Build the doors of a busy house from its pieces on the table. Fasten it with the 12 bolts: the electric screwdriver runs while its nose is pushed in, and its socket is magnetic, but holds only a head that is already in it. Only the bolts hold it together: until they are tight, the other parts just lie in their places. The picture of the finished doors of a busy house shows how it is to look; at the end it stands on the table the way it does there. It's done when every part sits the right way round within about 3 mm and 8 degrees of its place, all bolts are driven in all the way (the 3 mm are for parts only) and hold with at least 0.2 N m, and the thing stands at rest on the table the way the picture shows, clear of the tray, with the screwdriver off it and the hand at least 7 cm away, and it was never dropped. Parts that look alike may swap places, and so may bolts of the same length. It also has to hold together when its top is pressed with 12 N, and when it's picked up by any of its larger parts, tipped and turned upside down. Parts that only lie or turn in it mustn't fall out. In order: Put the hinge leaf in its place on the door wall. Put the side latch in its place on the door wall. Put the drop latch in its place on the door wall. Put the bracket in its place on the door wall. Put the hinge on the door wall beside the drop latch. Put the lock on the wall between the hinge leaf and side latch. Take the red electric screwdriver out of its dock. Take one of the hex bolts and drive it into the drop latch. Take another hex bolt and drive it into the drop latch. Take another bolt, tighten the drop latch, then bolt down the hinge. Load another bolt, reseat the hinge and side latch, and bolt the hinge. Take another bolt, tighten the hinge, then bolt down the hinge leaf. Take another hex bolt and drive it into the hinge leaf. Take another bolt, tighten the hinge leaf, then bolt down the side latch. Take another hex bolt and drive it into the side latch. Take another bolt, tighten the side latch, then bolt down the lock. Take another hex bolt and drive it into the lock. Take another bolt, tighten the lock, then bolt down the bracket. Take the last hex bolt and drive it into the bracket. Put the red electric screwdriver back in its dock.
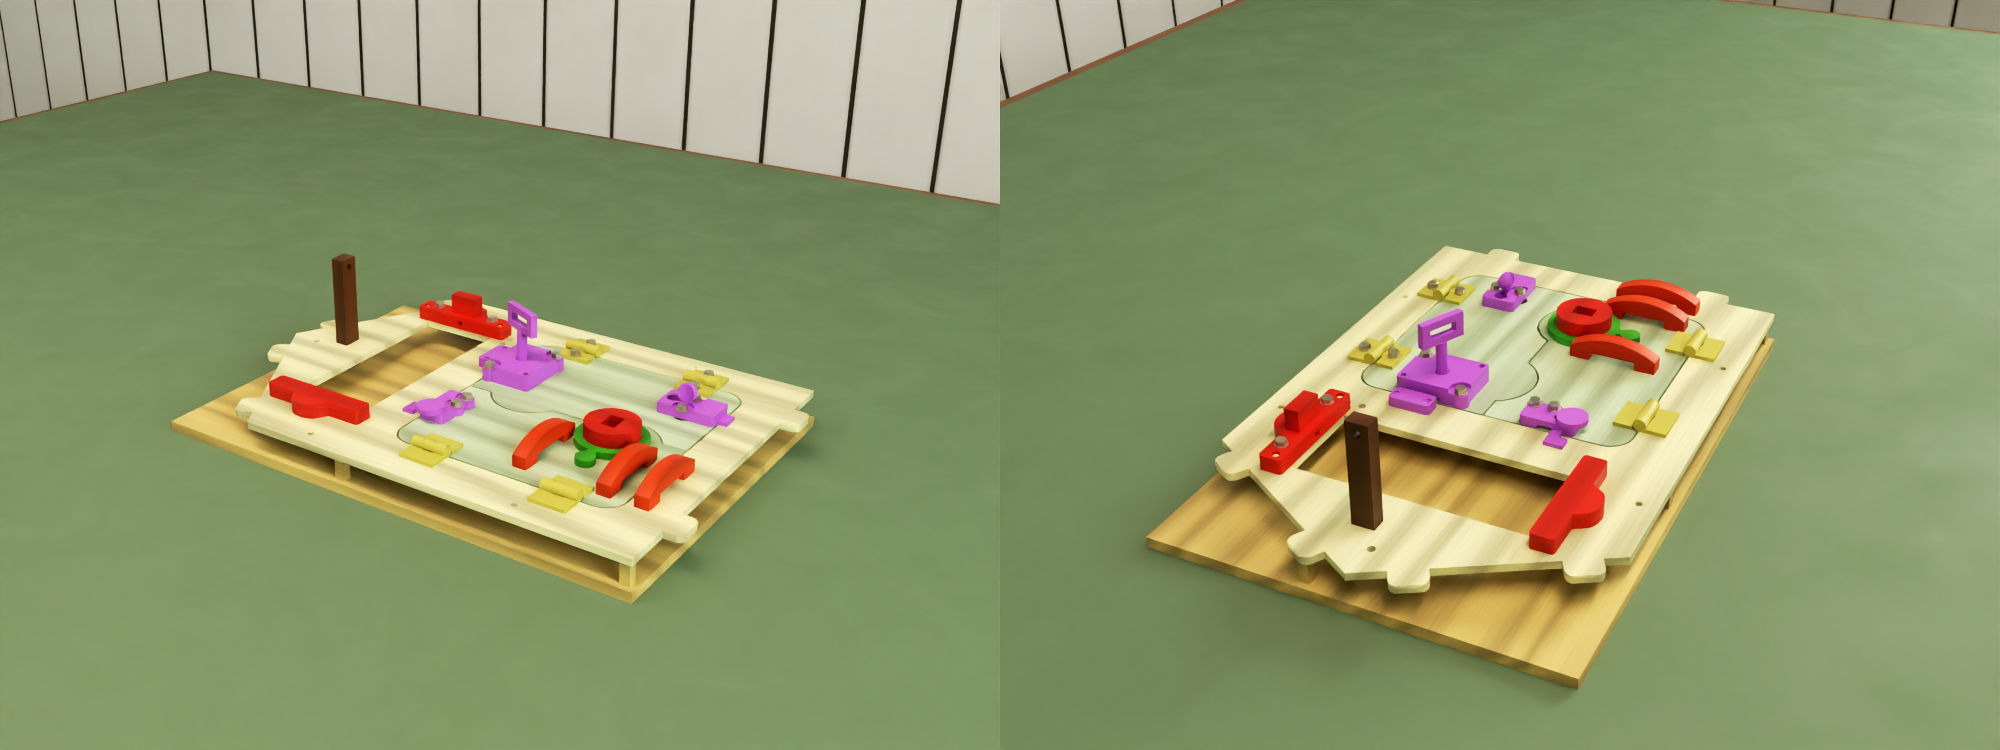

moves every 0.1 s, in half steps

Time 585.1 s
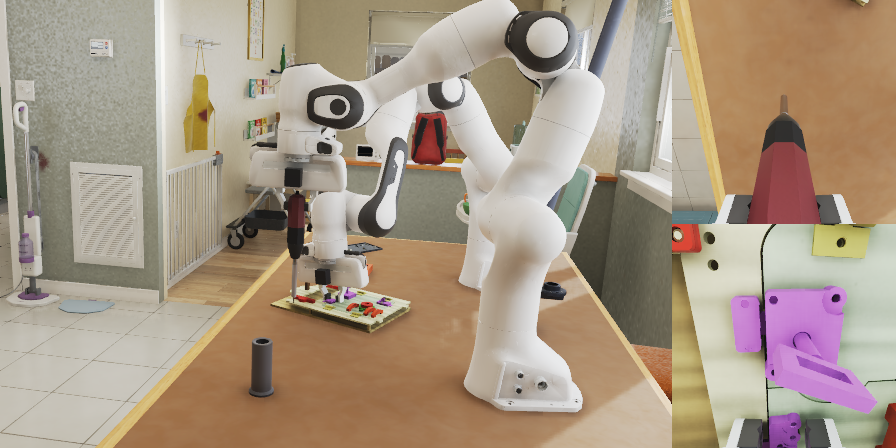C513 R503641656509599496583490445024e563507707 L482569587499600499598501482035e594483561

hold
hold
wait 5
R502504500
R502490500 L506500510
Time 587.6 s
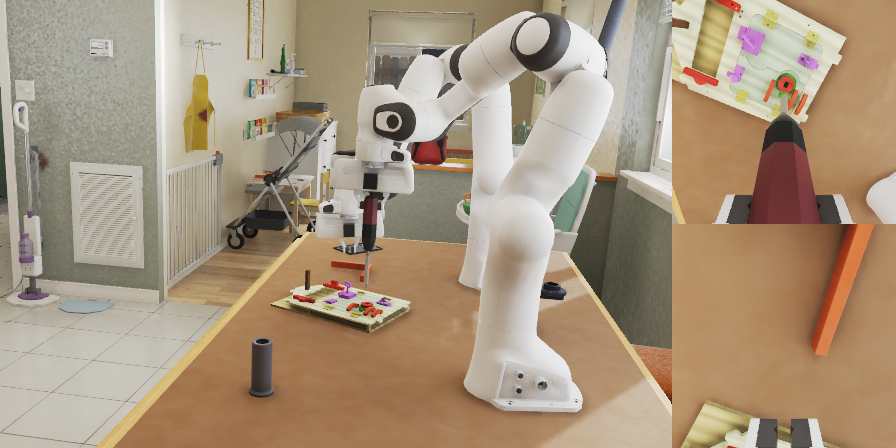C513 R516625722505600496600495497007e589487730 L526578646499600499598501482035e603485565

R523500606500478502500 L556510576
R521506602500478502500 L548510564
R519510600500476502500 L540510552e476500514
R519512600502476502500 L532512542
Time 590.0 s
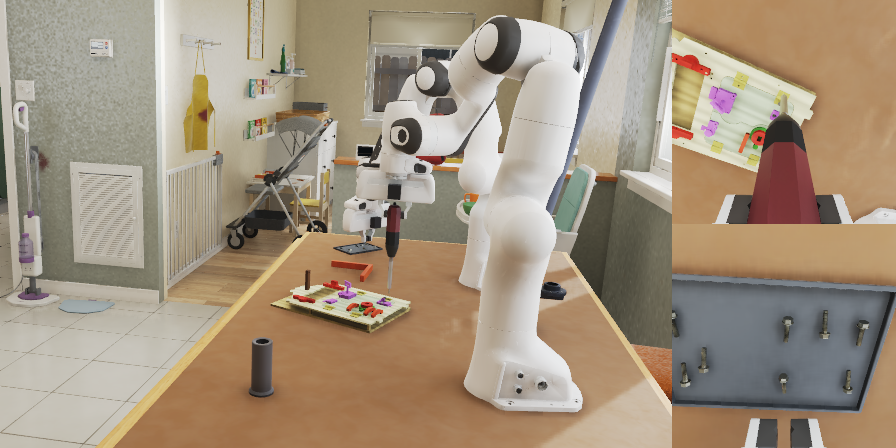C513 R533639811501600499576500565007e583498763 L541587666499600499598501482035e590484570

hold
hold
hold
hold
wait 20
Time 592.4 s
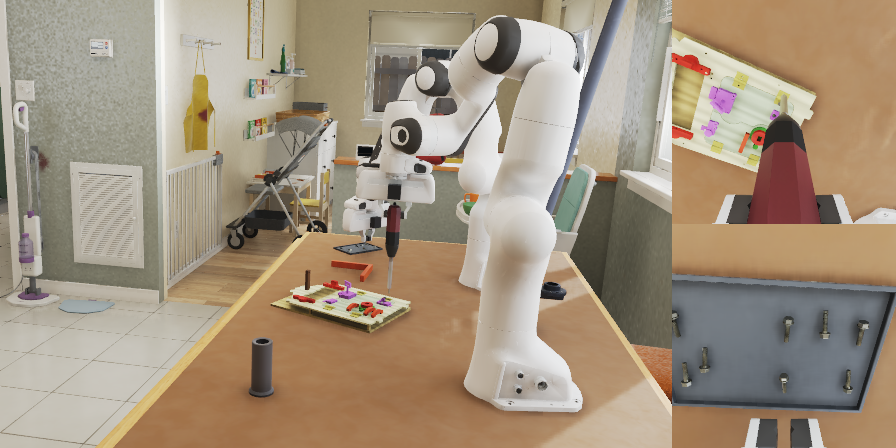C513 R533639810501600499576500565007e583498763 L541587666499600499598501482035e590484570

hold
hold
hold
hold
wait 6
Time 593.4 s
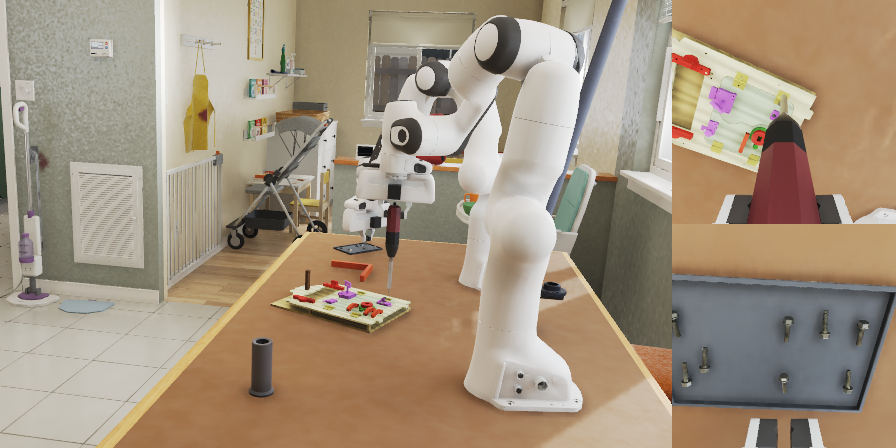C513 R533639810501600499576500565007e583498763 L541587666499600499598501482035e590484570

hold
hold
hold
hold
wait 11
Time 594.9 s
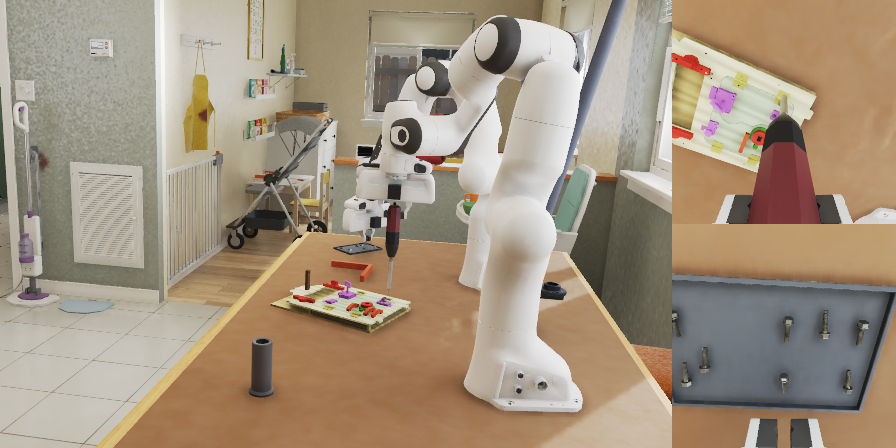C513 R533639810501600499576500565007e583498763 L541587666499600499598501482035e590484570

hold
hold
hold
hold
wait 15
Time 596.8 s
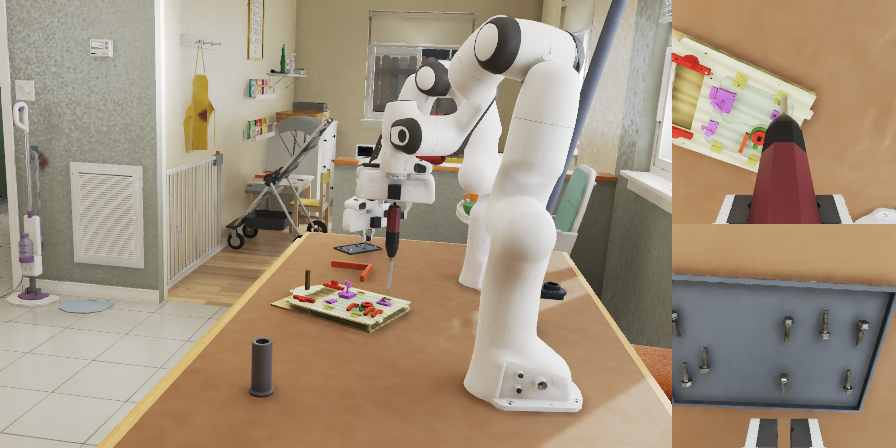C513 R533639810501600499576500565007e583498763 L541587666499600499598501482035e590484570

hold
hold
hold
hold
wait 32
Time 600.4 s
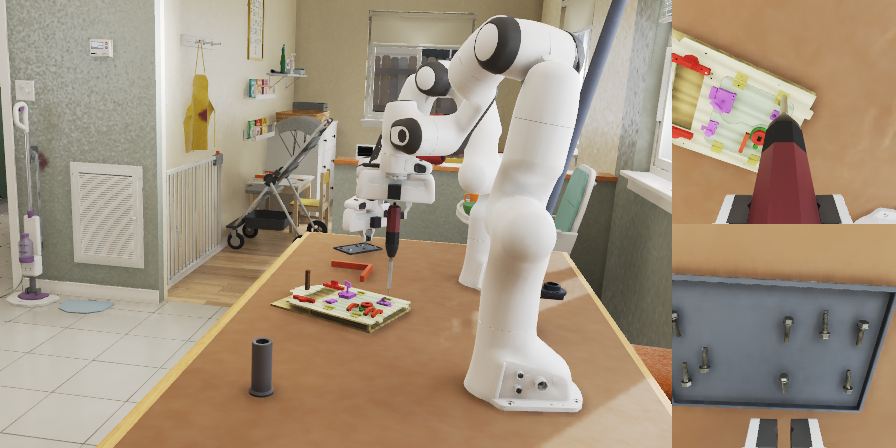C513 R533639810501600499576500565007e583498763 L541587666499600499598501482035e590484570

hold
hold
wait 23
R500506500500498500500 L500502500
R500518498500494500500 L498508498
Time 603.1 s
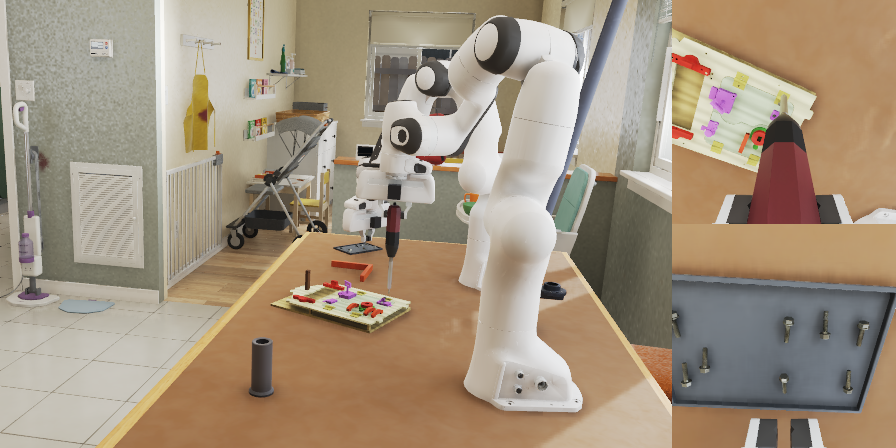C513 R533639811501600499576500565007e583498763 L541587666499600499598501482035e589484570

R502524498498494500500 L498510496
R502522500498494500500 L498508496
R502516502 L500504498
R502516500 L500502500
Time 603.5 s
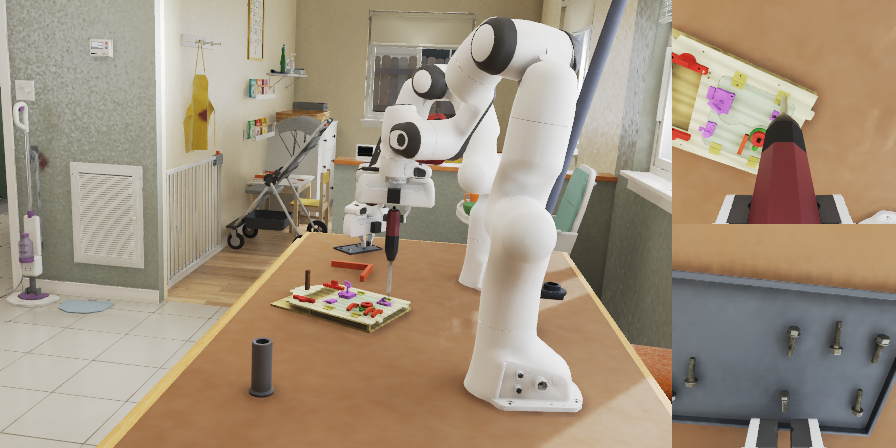C513 R533644810501600498573501569007e581501766 L541590665499600499598501482035e588484570

R502512500 L500500500
R502510500 L500500500
R500506500 L500500500
R500506500 L500502500
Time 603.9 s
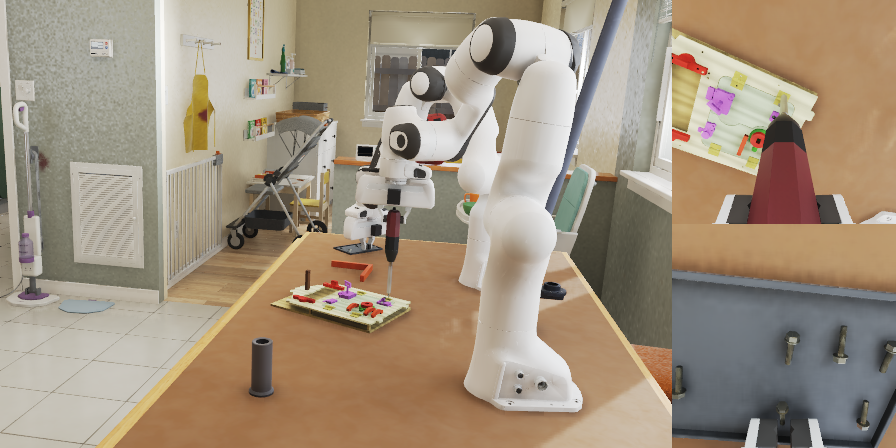C513 R534646810501600498573501568007e580502768 L541590665499600499598501482035e588484570

R500502500 L500502500
R502502500 L500502500
R500502500 L500502500
R500502500 L500502500
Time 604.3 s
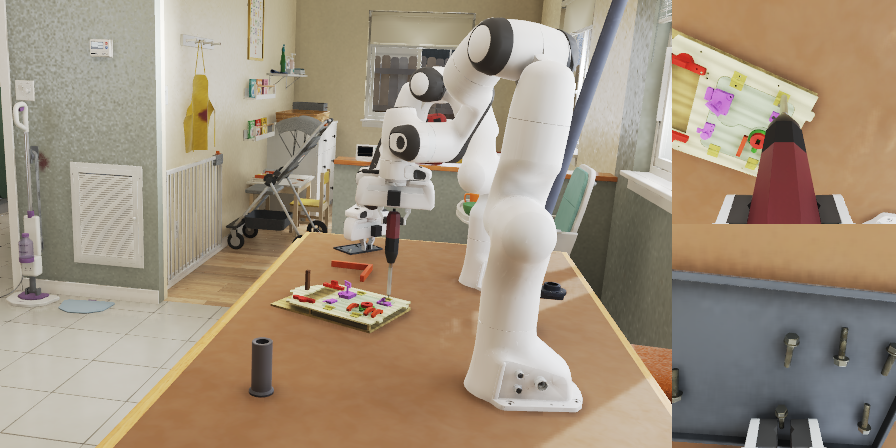C513 R534647810501600498573501568007e580503768 L541591665499600499598501482035e587484570

hold
hold
L498498500
R500500500
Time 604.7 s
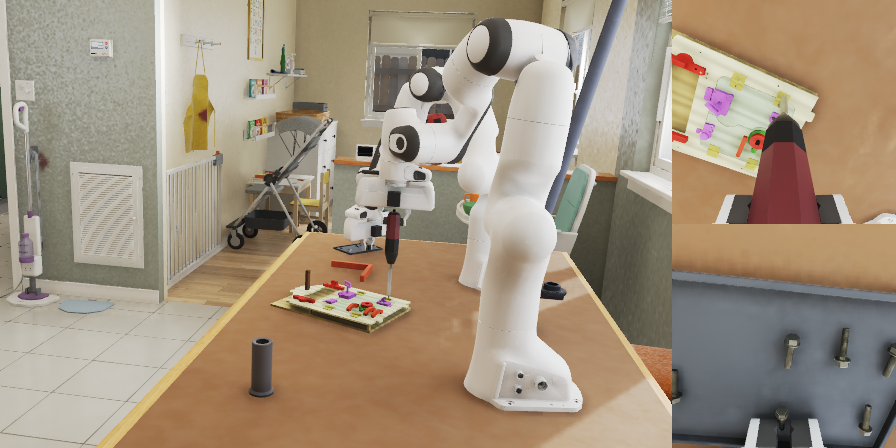C513 R534647810501600498573501568007e580503768 L541591665499600499598501482035e586484570

L500498500
L502498500
R500502500
L500498502
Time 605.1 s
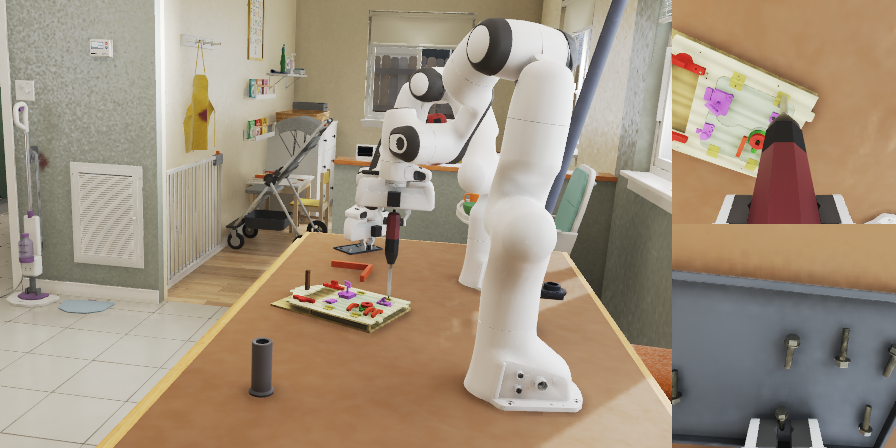C513 R534647810501600498573501568007e580503768 L541592665499600499598501482035e586484570

L500496502
L498494502
hold
hold
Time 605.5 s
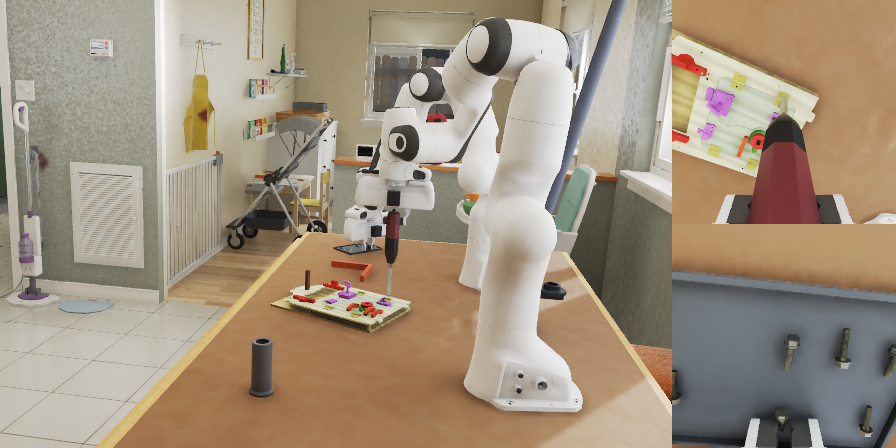C513 R534647810501600498573501568007e580503768 L541591665499600499598501482035e586484570

R500502500500500500493
hold
hold
hold
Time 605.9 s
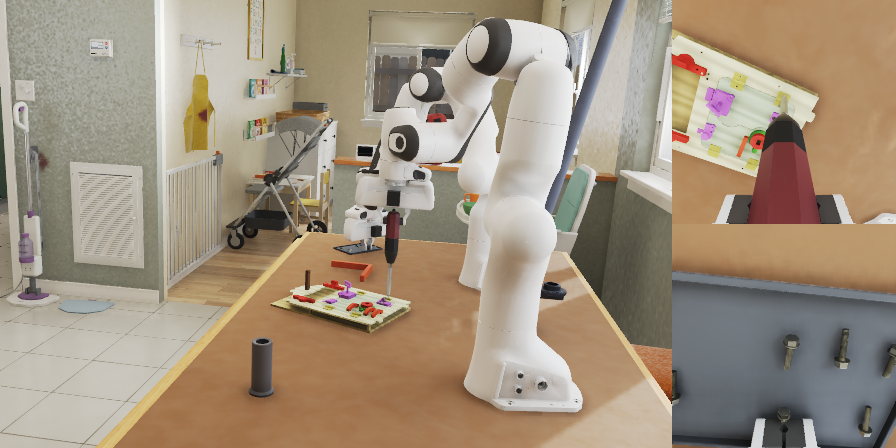C513 R534647811501600498573501568002e580503768 L541591665499600499598501482035e586484570

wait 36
R498496500
R498488500 L500500500
R498474498 L502502500
R500464496 L502504498
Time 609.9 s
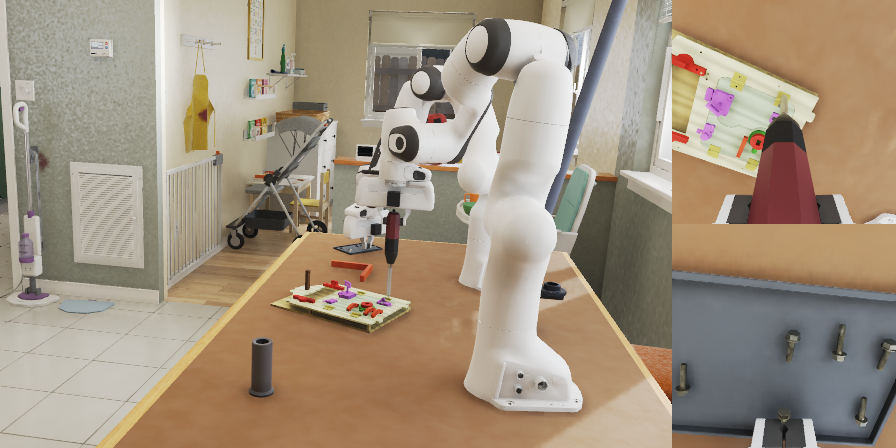C513 R534644810501600498573501568002e581501767 L541592665499600499598501482035e586484570

R498464482498510500500 L502504498
R496472464494524500500
R492480452490538500500 L500502500
R492484450486552498500 L500504498
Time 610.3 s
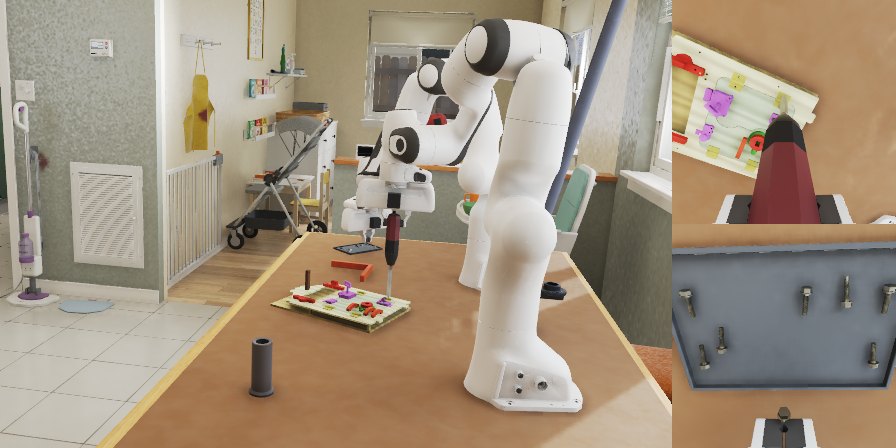C513 R533638804500600494583504555002e585496761 L541592665499600499598501482035e585484570

R494484446484560496500 L500504498
R496482438482560496500 L502506498
R494482436482558496500 L502506498
R492484432482558492500
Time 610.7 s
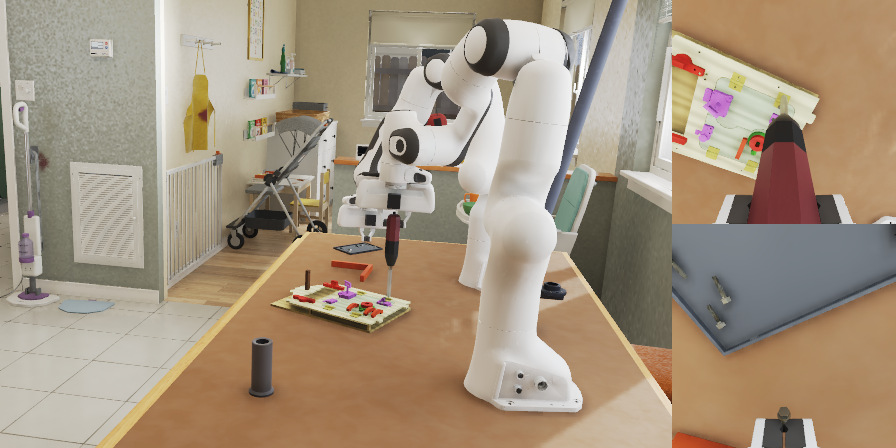C513 R531634791497598483599505511002e587493755 L541593665499600500598501482035e585484570

R492484434482558490500
R494482436482558488500
R496482438480558486500
R494484436480556486500 L502506500
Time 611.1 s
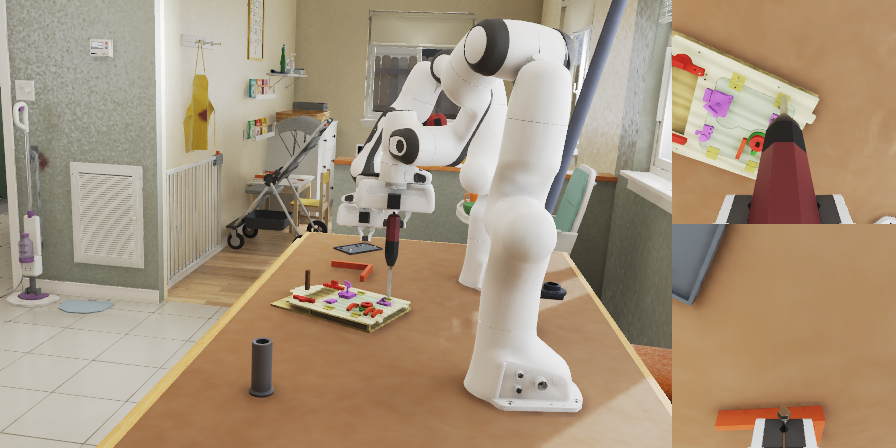C513 R530630777495596471594495466002e590490749 L541593665499600500598501482035e585484570

R492486436482556484500
R492486436480556482500 L500504500
R494484434480556480500 L500504498
R494484430480554480500
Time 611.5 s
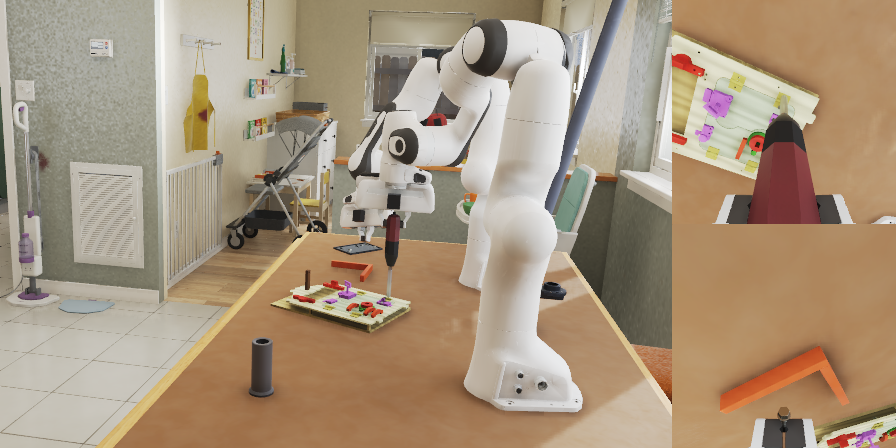C513 R528627763492592461569476431002e592488744 L541593665499600499598501482035e584485570

R492486430480554478500 L500504496
R492490432478554476500
R492492434478552474500 L502504498
R492492438480550472500 L504504498
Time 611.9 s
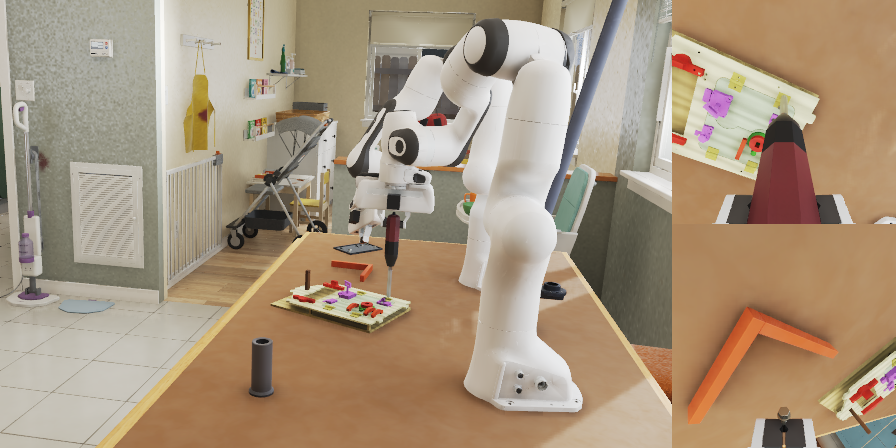C513 R526625748490586451530455416002e593487740 L541593665499600500598501482035e585484570

R492496438480550472500 L504504500
R494502436478550470500
R494506434478548468500 L500504502
R492508436478548468500
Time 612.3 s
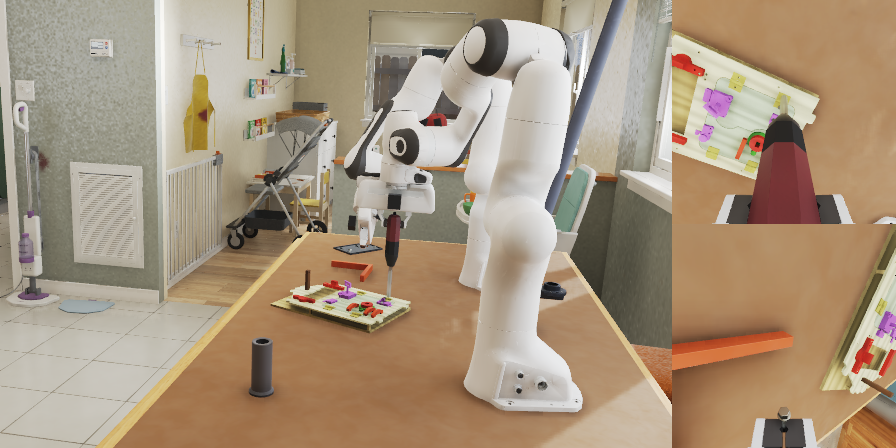C513 R525625734489580442485441421002e592487738 L541593665499600499598501482035e584485570

R490508436478546466500 L498504500
R490508436476546464500
R490508432476544464500 L500504498
R492504432478542462500 L502504498
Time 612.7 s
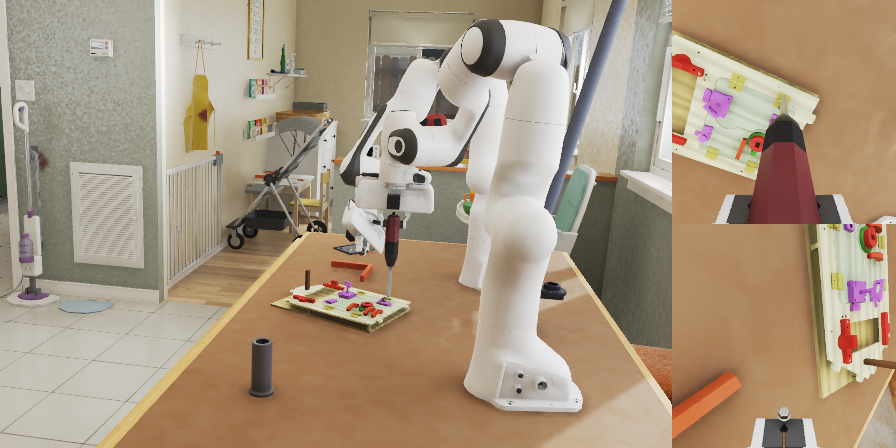C513 R523627720488573432443439445002e587489738 L541593665499600499598501482035e584485570

R494504432478542460500 L504504498
R494504436476540460500 L504506498
R492508434476538458500
R490508436476538458500 L500506498
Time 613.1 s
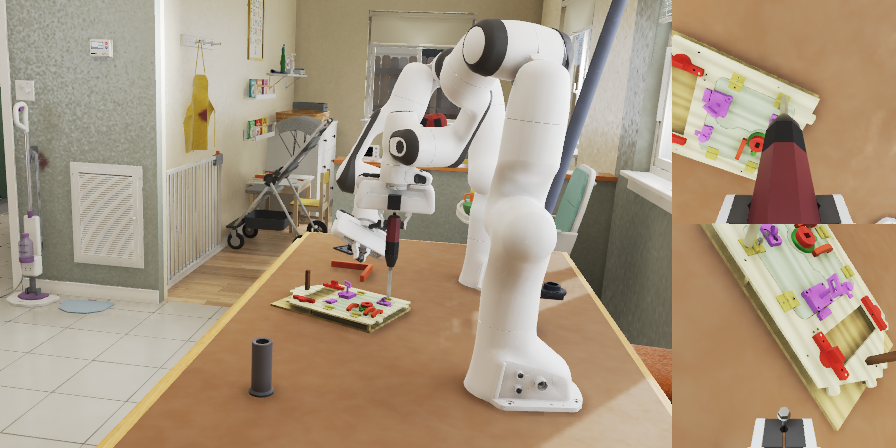C513 R522628705487564425413456477002e582491737 L541594665499600500598501482035e584484570

R492508436476536456500
R494508442476534456500
R496508452478530458500 L502504500
R498506462480526462500
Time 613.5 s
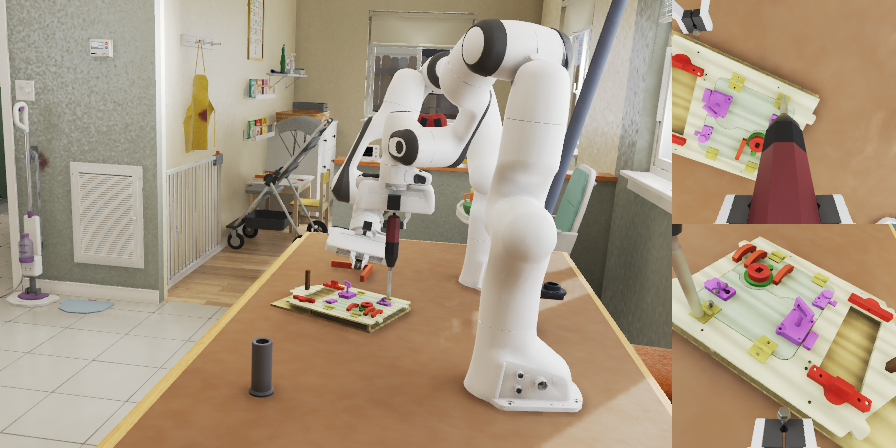C513 R521630693487555418401486507002e575495738 L541594665499600500598501482035e584485570

R498510466486518474500
R496514466494510486500 L500504498
R496518470
R496522478 L500506498
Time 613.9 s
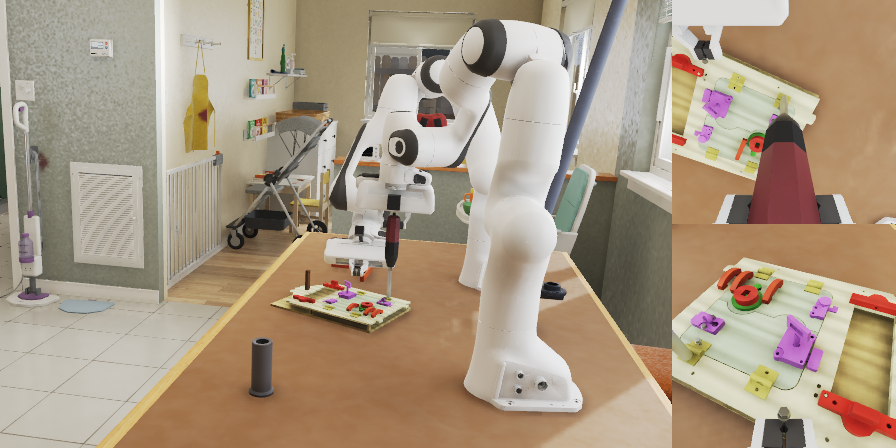C513 R520633685486551415401500516002e570498738 L541594665499600500598501482035e584485570

R498520484
R498516490
R500512494
R502508496
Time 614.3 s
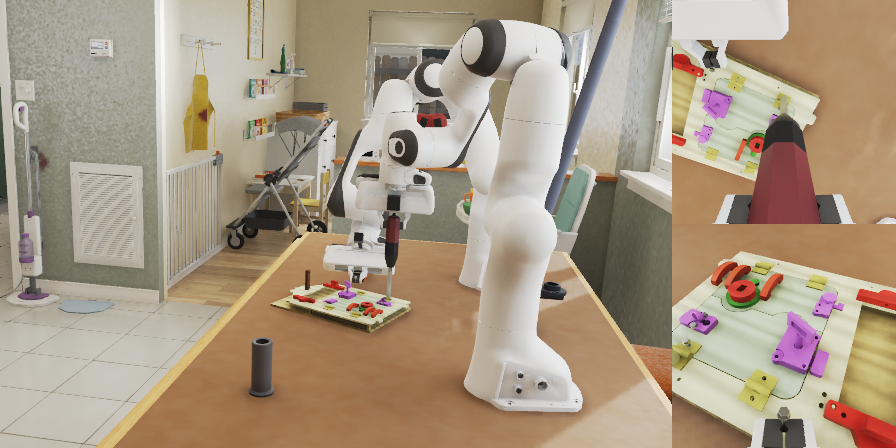C513 R520637683486551415401500516002e566501738 L541594665499600500598501482035e584485570

R502506498
R500506498
R498506500 L502506500
R498504500
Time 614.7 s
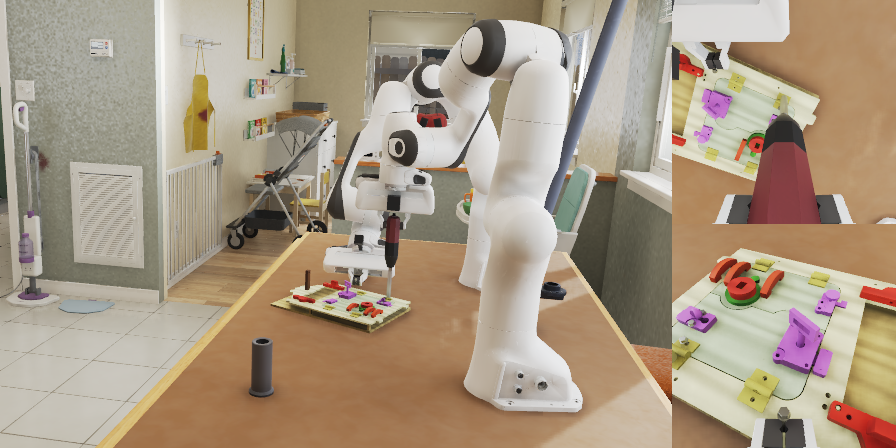C513 R520638682486551415401500516002e565502738 L541594665499600500598501482035e583485570

R500506500 L500504498
R500508500
R500506500
L502506498
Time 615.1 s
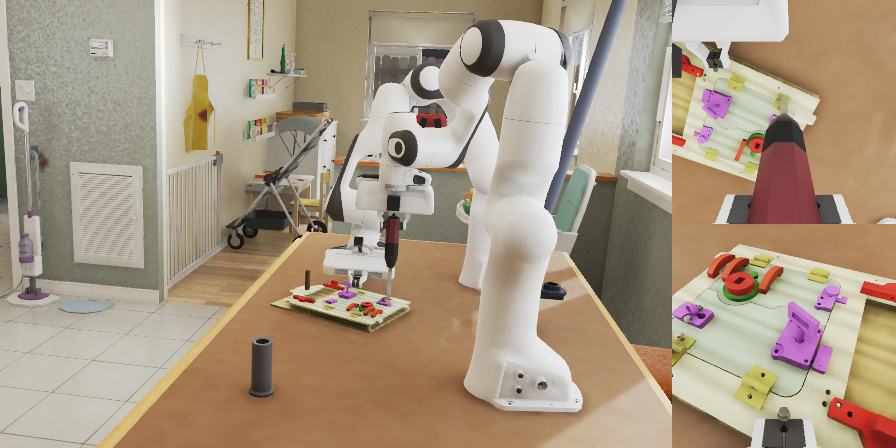C513 R520639682486551415401500516002e564503739 L541594665499600500598501482035e583485570

R500502500
hold
R500502500 L502504500
hold
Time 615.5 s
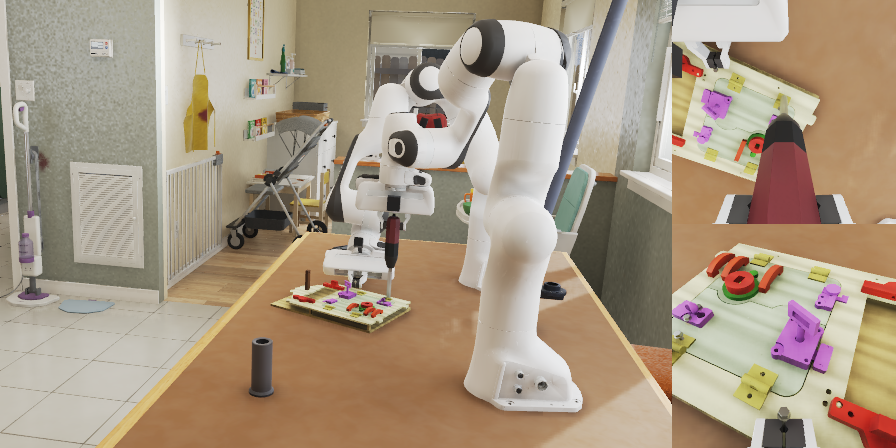C513 R520640682486551415401500516002e564503739 L541594665499600500598501482035e583485570

R500502500 L502506498
L502506498
R500502502
R498502502 L502504498
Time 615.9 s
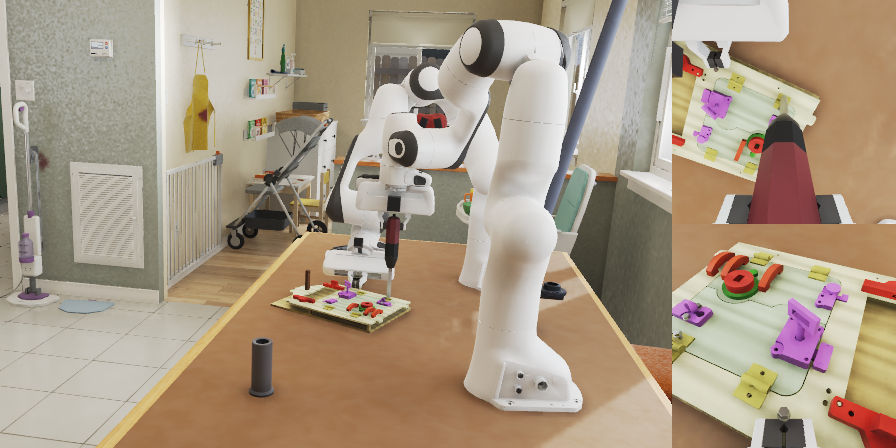C513 R519640683486552415401500516002e563504739 L541594665499600500598501482035e583485570

hold
R500504500 L500506498
R500506500498500500500
hold
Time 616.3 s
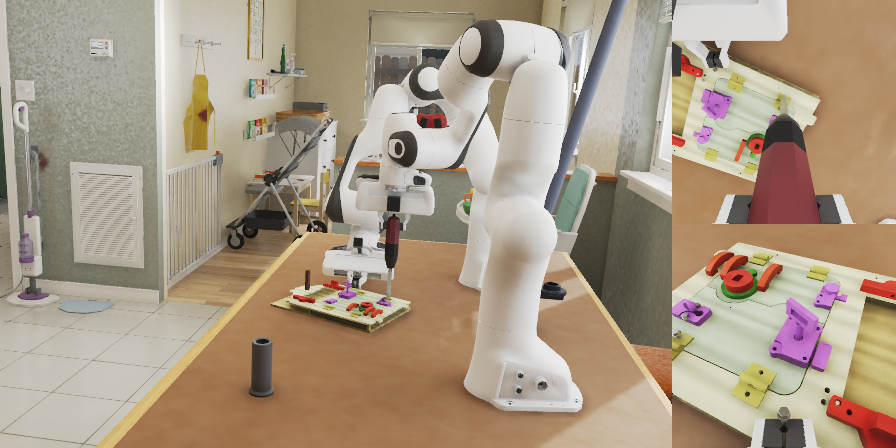C513 R519640683486551415401500516002e563504739 L541594665499600500598501482035e583485570

hold
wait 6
L502504498
L502500498
L502496498
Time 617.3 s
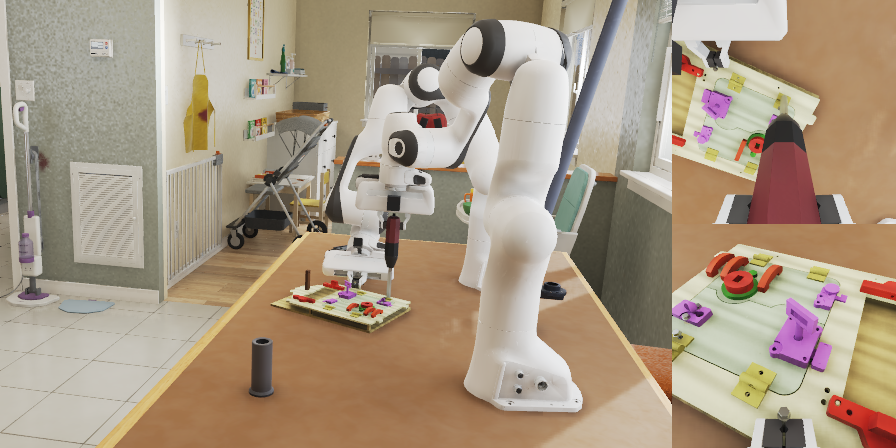C513 R519640683486551415401500516002e563504739 L541594665499600500598501482035e583485570

L502494500
L502490500
L500484500
L500482500
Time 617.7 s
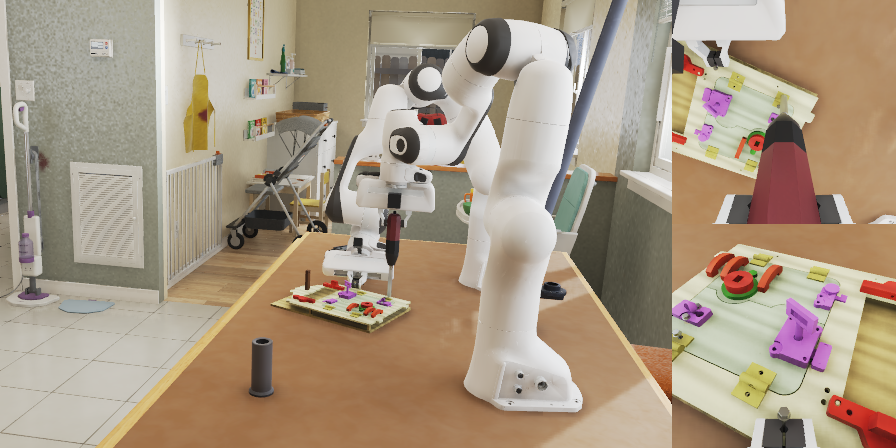C513 R519640683486551415401500516002e563504739 L541592665499600499598501481035e586484570

L494482494
L490484488
L488490484
L488498486
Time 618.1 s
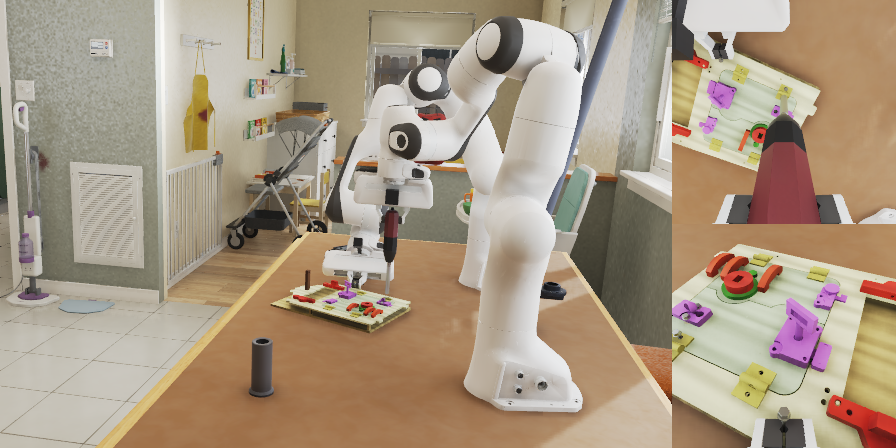C513 R519640683486550415401500516002e563504739 L539590662499600500598501482035e590484569

L492504490
L496504496
L500504500
L500504500
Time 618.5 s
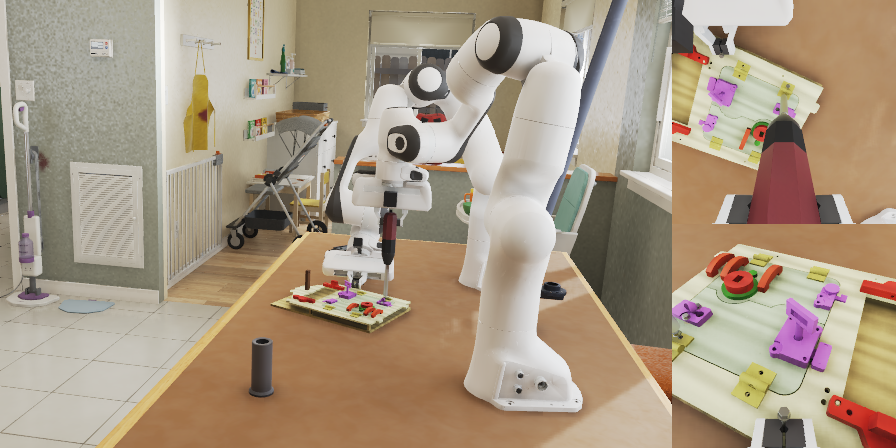C513 R519640683486551415401500516002e563504739 L538591661499600499598501482035e590484569

L500504500
L500504500
L500504500
L502502500
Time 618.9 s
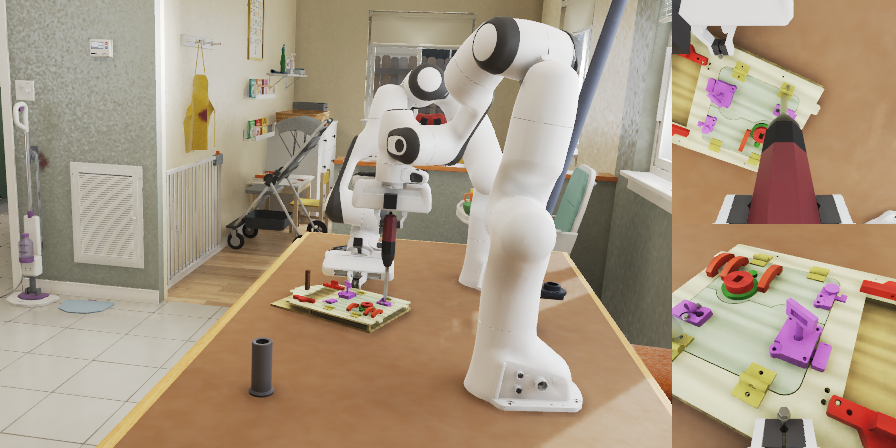C513 R519640683486551415401500516002e563504739 L538592661499600500598501482035e589484570

L502502498
L502502498
L500502498
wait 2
L502504498
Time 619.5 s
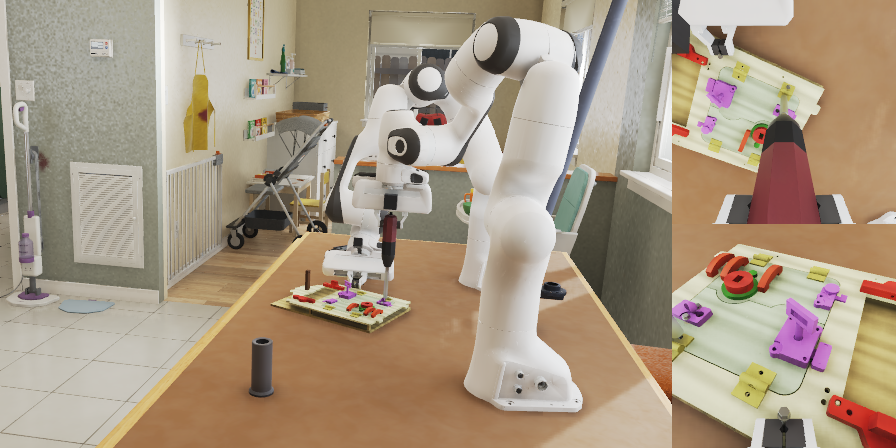C513 R519640683486551415401500516002e563504739 L538593661499600500598501482035e589484570

L502502498
hold
L502500500
hold
